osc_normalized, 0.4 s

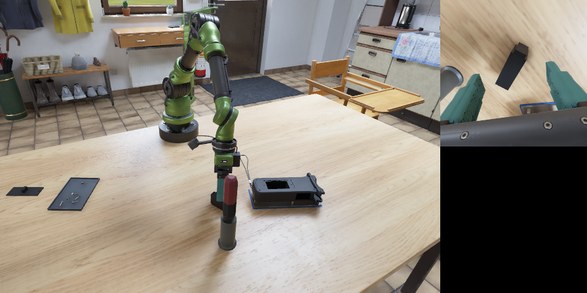R 298 -371 59, 4 -19 -98, -25 95 -20, 84. Camera 453 -982 584, -22 83 -52, 96 28 3

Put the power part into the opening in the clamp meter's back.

[0.005, 0.020, -0.016, -0.221, 0.507, 0.530, -0.78]
